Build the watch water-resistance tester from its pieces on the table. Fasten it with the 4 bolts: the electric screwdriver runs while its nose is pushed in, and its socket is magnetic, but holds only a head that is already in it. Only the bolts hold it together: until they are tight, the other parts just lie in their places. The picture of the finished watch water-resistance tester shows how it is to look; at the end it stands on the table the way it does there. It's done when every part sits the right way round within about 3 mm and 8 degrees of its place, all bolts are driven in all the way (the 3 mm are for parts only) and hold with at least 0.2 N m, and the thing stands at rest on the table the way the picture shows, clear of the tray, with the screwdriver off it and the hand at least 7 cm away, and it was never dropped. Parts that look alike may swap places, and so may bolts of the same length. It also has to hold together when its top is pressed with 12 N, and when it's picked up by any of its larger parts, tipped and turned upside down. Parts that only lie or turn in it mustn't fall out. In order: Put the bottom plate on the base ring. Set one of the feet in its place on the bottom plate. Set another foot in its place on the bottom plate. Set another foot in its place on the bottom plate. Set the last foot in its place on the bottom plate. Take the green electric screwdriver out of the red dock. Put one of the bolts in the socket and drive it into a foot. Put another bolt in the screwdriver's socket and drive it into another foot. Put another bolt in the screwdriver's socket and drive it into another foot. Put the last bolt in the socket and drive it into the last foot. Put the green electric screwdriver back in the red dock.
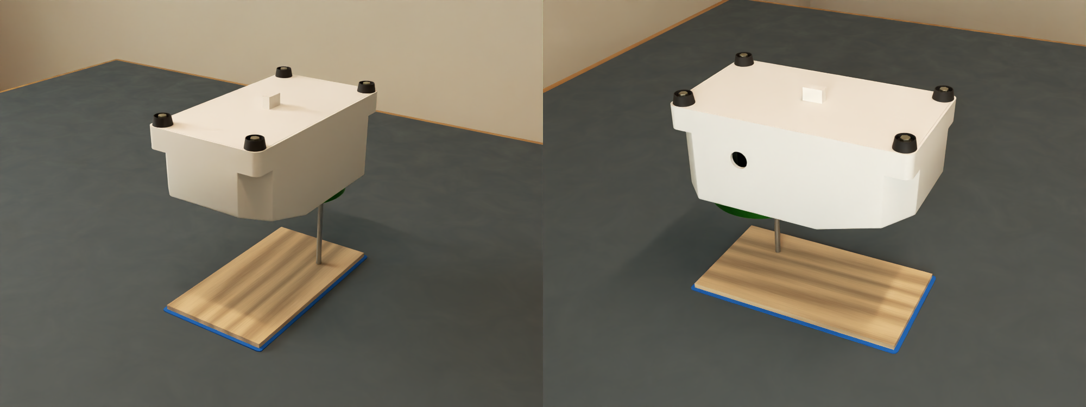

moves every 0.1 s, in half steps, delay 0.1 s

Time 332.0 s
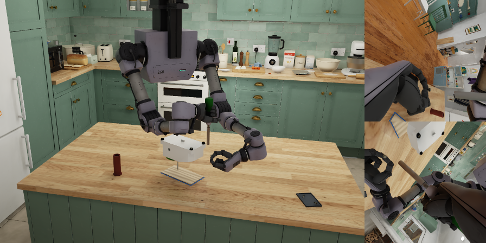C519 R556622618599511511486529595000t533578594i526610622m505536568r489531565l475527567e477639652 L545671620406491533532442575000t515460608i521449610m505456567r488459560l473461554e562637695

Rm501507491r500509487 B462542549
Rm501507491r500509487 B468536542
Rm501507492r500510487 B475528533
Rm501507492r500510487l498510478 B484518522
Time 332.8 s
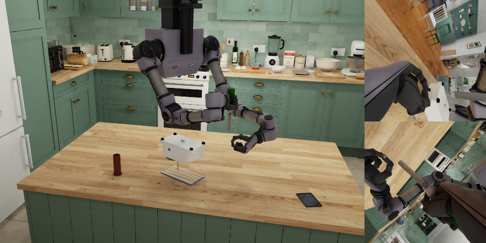C519 R579622658596511527471529591000t533578594i526610622m505536568r489531565l475527567e493639674 L568671657402491517519442579000t515460608i521449610m505456567r488459560l473461554e571637729

Rm501507492r500510487l498510478
Rm501507492r500510487l498510478
Rm501507492r500510487l498510478 Lt500497499
Rm501507492r500510487l498510478
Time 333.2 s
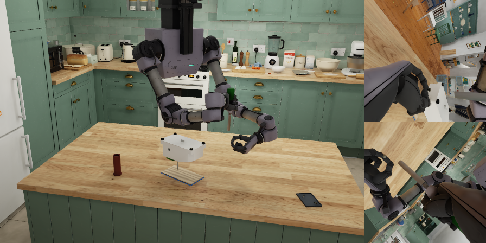C519 R579622658596511527471529591000t533578594i526610622m505537568r489531565l475527567e493639674 L568671657402491517519442579000t515460608i521449610m505456567r488459560l473461554e571637729

Rm501507492r500510487l498510478
Rm501507492r500510487l498510478
Rm501507492r500510487l498510478 Lt501497499
Rm501507492r500510487l498510477
Rm501507492r500510487l498510477
Rm501507492r500510487l498510478
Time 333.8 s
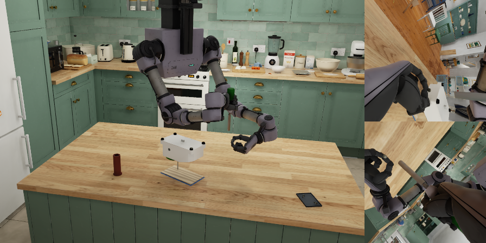C519 R579622658596511527471529591000t533578594i526610622m505536568r489531565l475527566e493639674 L568671657402491517519442579000t515460608i521449610m505456567r488459560l473461554e571637729

R500502500m501507492r500510487l498510478 L500498500
R496512498m501507492r500510487l498510478 L496492498
R493524498m501507492r500510487l498510478 L494486499
R493528498m501507492r500510487l498510478 L494480499
R498524497m501507492r500510487l498510478 L499478498
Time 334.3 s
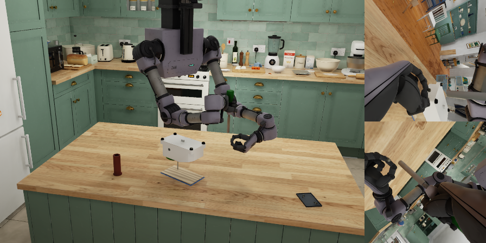C519 R578626657596511527471529591000t533578594i526610622m505537568r489531565l475527566e492640674 L567669657402491517519442579000t515460608i521449610m505456567r488459560l473461554e570638730

R500514497m501507492r500510487l498510478
Rm501507492r500510487l498510478 L502496499
Rm501507492r500510487l498510478
Rm501507492r500510487l498510478
Rm501507492r500510487l498510478
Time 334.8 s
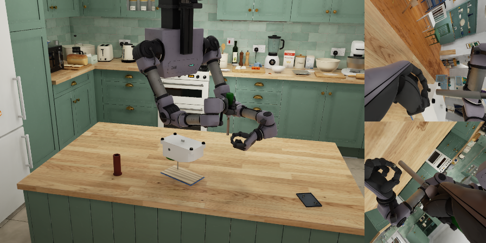C519 R578628657596511527471529591000t533578594i526610622m505537568r489531565l475527566e491640675 L567666657402491517519442579000t515460608i521449610m505456567r488459560l473461554e569639730

Rm501507492r500510487l498510478
Rm501507492r500510487l498510478
Rm501507492r500510487l498510478
Rm501507492r500510487l498510478
R500500500m501507492r500510487l498510478
Rm501507492r500510487l498510478
Rm501507492r500510487l498510478
Rm501507492r500510487l498510478
Rm501507492r500510487l498510478
Rm501507491r500510487l498510477
Rm501507491r500510487l498510477
Rm501507492r500510487l498510478
Rm501507492r500510487l498510478
Rm501507492r500510487l498510478
Rm501507492r500510487l498510478 Lt502497499
Rm501507492r500510487l498510478
Rm501507492r500510487l498510478
Rm501507492r500510487l498510478
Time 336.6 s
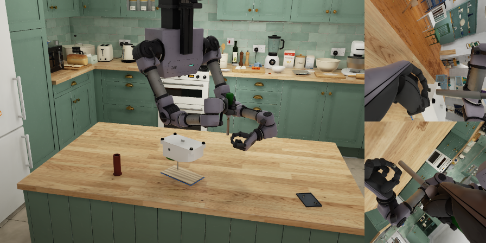C519 R578628657596511527471529591000t533578594i526610622m505537568r489531565l475527566e491640675 L567666657402491517519442579000t515460608i521449610m505456567r488459560l473461554e569639731

Rm501507492r500510487l498510478 Lt501497499
Rm501507492r500510487l498510478
Rm501507492r500510487l498510478
Rm501507492r500510487l498510478
Rm501507492r500510487l498510478 L497500500500496503500
Rm501507492r500510487l498510478 L491500502496490514500
Rm501507492r500510487l498510478 L486500501493484523500
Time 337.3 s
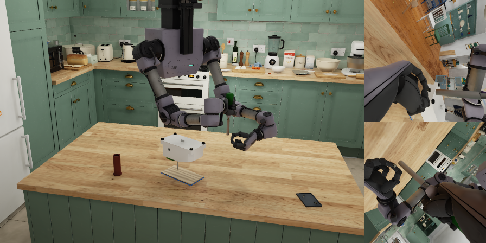C519 R578628657596511527471529591000t533578594i526610622m505537568r489531565l475527566e491640675 L567666657402490516519442580000t515460608i521449610m505456567r488459560l473461554e569639731

Rm501507492r500510487l498510478 L484502502494480528500
Rm501507492r500510487l498510478 L483500501494480528500
Rm501507492r500510487l498510478 L483496501493482526500
Rm501507492r500510487l498510478 L486492501496484521500
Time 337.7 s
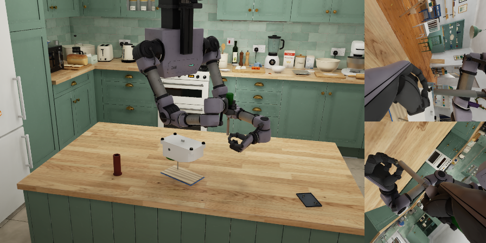C519 R578628657596511527471529591000t533578594i526610622m505537568r489531565l475527566e491640675 L563665657404471504518450585000t515460608i521449610m505456567r488459560l473461554e566642737

Rm501507492r500510487l498510478 L493494501499492511500
Rm501507492r500510487l498510478 L498496501
Rm501507492r500510487l498510478 L502496499
Rm501507492r500510487l498510478 L500496500
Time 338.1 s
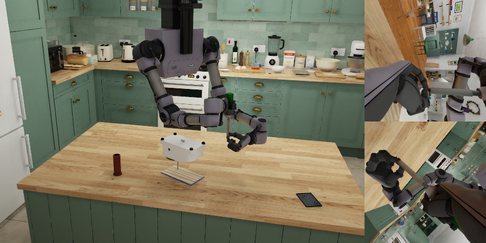C519 R578628657596511527471529591000t533578594i526610622m505537568r489531565l475527566e491640675 L562664656407464499517453586000t515460608i521449610m505456567r488459560l473461554e564644741

Rm501507492r500510487l498510478
Rm501507492r500510487l498510478 L500498500
Rm501507492r500510487l498510478
Rm501507492r500510487l498510478 L499498498
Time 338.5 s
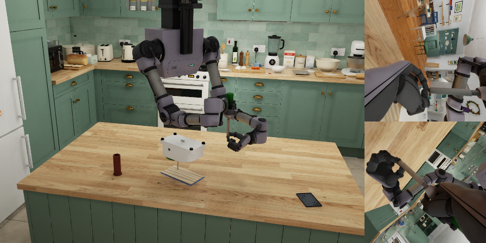C519 R578628657596511527471529591000t533578594i526610622m505537568r489531565l475527566e491640675 L562664657407465499517453586000t515460608i521449610m505456567r488459560l473461554e564644741

Rm501507492r500510487l498510478
Rm501507492r500510487l498510478 L497498500
Rm501507492r500510487l498510478 L497498500
Rm501507492r500510487l498510478 L499498498499500493500
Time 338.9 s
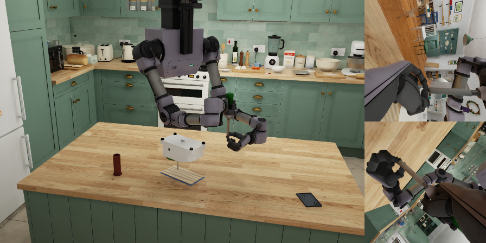C519 R578628657596512527471529591000t533578594i526610622m505537568r489531565l475527566e491640675 L561663657407465499517453586000t515460608i521449610m505456567r488459560l473461554e564645741

Rm501507492r500510487l498510478 L502498499498500481500
Rm501507492r500510487l498510478 L504498499496502472500
Rm501507492r500510487l498510478 L504496499498504468500
Rm501507492r500510487l498510478 L504496499499500470500t502497499
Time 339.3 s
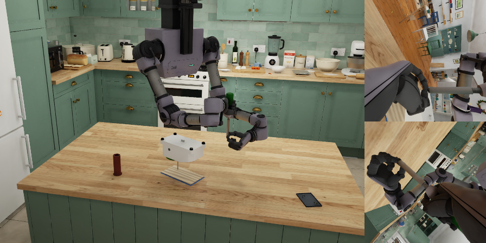C519 R578628657596512527470529591000t533578594i526610622m505537568r489531565l475527566e491640675 L562664656402478501511452587000t515460608i521449610m505456567r488459560l473461554e562645741

Rm501507492r500510487l498510478 L504496499499488476500
Rm501507492r500510487l498510478 L501498502498480484500
Rm501507492r500510487l498510478 L500498503499478493500
Rm501507492r500510487l498510478 L500498503499476498500
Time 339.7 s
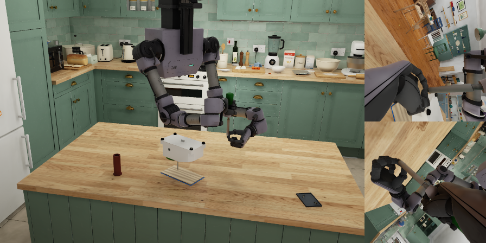C519 R578628657595512527470529591000t533578594i526610622m505537568r489531565l475527566e491640675 L562664656401494492496452588000t515460608i521449610m505456567r488459560l473461554e558647745

Rm501507492r500510487l498510478 L501498502499476498500
Rm501507492r500510487l498510478 L500502503500476500500
Rm501507492r500510487l498510478 L500500503500476500500
Rm501507492r500510487l498510478 L498500501500484500500
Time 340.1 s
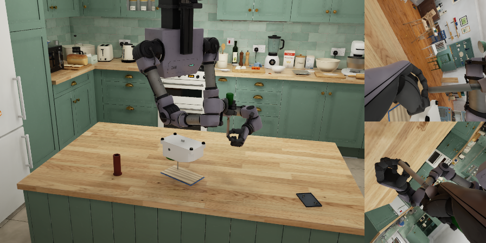C519 R578628657596511527470529591000t533578594i526610622m505537568r489531565l475527566e491640675 L562663656403495475480452586000t515460608i521449610m505456567r488459560l473461554e552649752

Rm501507492r500510487l498510478 L499498498500504500500
Rm501507492r500510487l498510478 L500498497500514503500
Rm501507492r500510487l498510478
Rm501507492r500510487l498510478 L500498500
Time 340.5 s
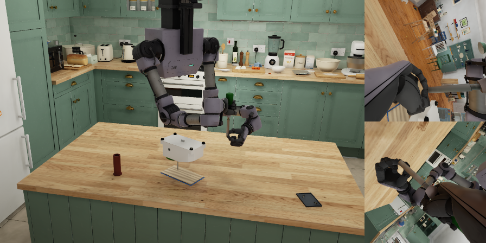C519 R578628657596512527471529591000t533578594i526610622m505537568r489531565l475527566e491640675 L562663656403494476482452586000t515460608i521449610m505456567r488459560l473461554e551649752

Rm501507492r500510487l498510478 L498500501
Rm501507492r500510487l498510478
Rm501507492r500510487l498510478
Rm501507492r500510487l498510478
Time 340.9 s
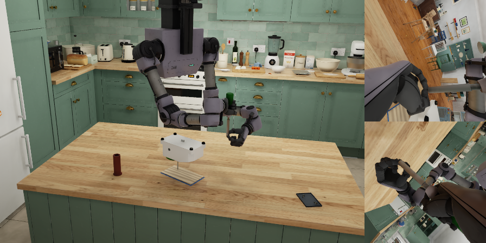C519 R578628657595512527470529591000t533578594i526610622m505537568r489531565l475527566e491640675 L562663656403494476482452586000t515460608i521449610m505456567r488459560l473461554e551649752

Rm501507492r500510487l498510478
Rm501507492r500510487l498510478
Rm501507492r500510487l498510478
Rm501507492r500510487l498510478
Rm501507492r500510487l498510478
Rm501507492r500510487l498510478
Rm501507492r500510487l498510478 L499502498
Rm501507492r500510487l498510478
Rm501507492r500510487l498510478
Rm501507492r500510487l498510478
Rm501507492r500510487l498510478
Rm501507492r500510487l498510478
Rm501507492r500510487l498510478
Rm501507492r500510487l498510478
Rm501507492r500510487l498510478 L502500499
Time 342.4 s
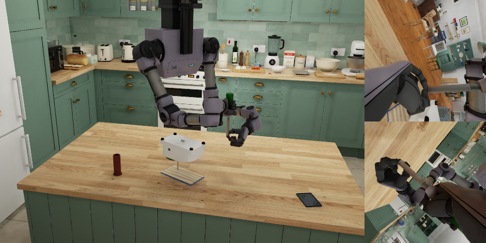C519 R578628657595512527470529591000t533578594i526610622m505537568r489531565l475527566e491640675 L562663656403494476482452586000t515460608i521449610m505456567r488459560l473461554e551649752

Rm501507492r500510487l498510478 L502502499
Rm501507492r500510487l498510478
Rm501507492r500510487l498510478
Rm501507492r500510487l498510478
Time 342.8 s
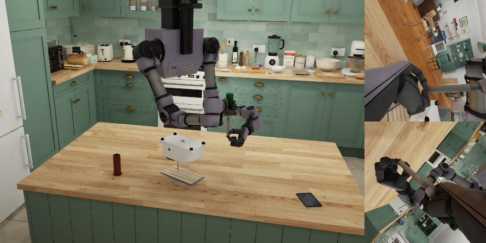C519 R578628657596511527471529591000t533578594i526610622m505537568r489531565l475527566e491640675 L562664656403494476482452586000t515460608i521449610m505456567r488459560l473461554e551649752

Rm501507492r500510487l498510478
Rm501507492r500510487l498510478
Rm501507492r500510487l498510478
Rm501507492r500510487l498510478
Rm501507492r500510487l498510478 Lt501497499
Rm501507492r500510487l498510478 L500502500t501499500i500502499
Rm501507492r500510487l498510478 Lt500501500i500499500
Rm501507492r500510487l498510478
Rm501507492r500510487l498510478 Lt500501500i500499500
Rm501507492r500510487l498510478 Lt500501500i500499500
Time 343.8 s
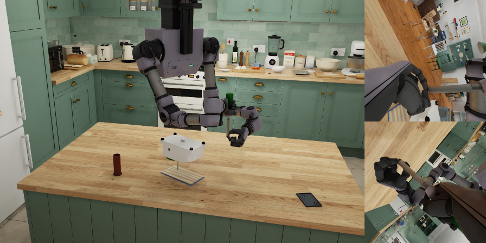C519 R578628657596511527471529591000t533578594i526610622m505537568r489531565l475527566e491640675 L562664656403494476482452586000t515461608i521448610m505456567r488459560l473461554e552649752

Rm501507492r500510487l498510478 Lt500502500i500498500
Rm501507492r500510487l498510478 Lt500506501i501494500m500500501r500500501l500500501
Rm501507492r500510487l498510478 Lt500510500i501490500m500500504r500501503l500501503
Rm501507492r500510487l498510478 Lt500510500i501490500m500500505r500501505l500501504
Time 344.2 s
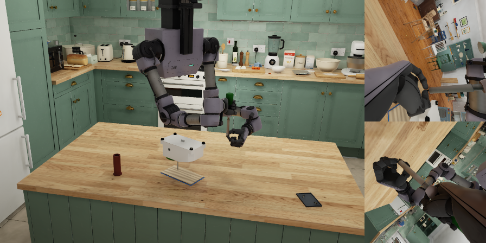C519 R578628657596511527471529591000t533578594i526610622m505537568r489531565l475527566e491640675 L562664656403494476482452586000t515464608i522446610m505456567r488459560l473461554e551649752

Rm501507492r500510487l498510478 Lt500505500m500500505l500501504
Rm501507492r500510487l498510478 Lr500500503l500500503
Rm501507492r500510487l498510478 Lm500500502
Rm501507491r500510487l498510478 Lr500500501
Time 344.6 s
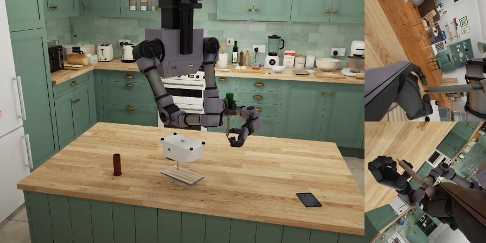C519 R578628657596511527471529591000t533578594i526610622m505537568r489531565l475527566e491640675 L562664656403494476482452586011t515472609i522436610m505457573r489460565l473462559e551649752

Rm501507491r500510487l498510478
Rm501507492r500510487l498510478
Rm501507492r500510487l498510478
Rm501507492r500510487l498510478
Rm501507492r500510487l498510478
Rm501507492r500510487l498510478
Rm501507492r500510487l498510478
Rm501507492r500510487l498510478
Rm501507492r500510487l498510478
Rm501507492r500510487l498510478
Rm501507492r500510487l498510478
Rm501507492r500510487l498510478
Rm501507492r500510487l498510478
Rm501507492r500510487l498510478
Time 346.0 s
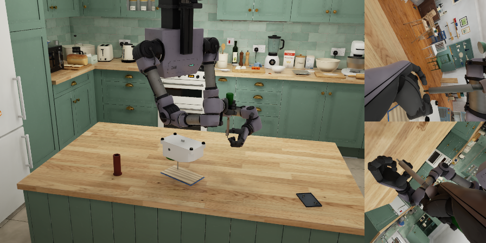C519 R578628657596511527471529591000t533578594i526610622m505537567r489531565l475527566e491640675 L562664656403494476482452586011t515472609i522436610m505457574r489460566l473462559e551649752

R500492500m501507492r500510487l498510478 L502506503502500499500
R500478500m501507492r500510487l498510478 L506516508503498498500
R491470502501504502500m501507492r500510487l498510478 L520522522509494498500
R469476506501512502500m501507492r500510487l498510478 L540520545517486499500
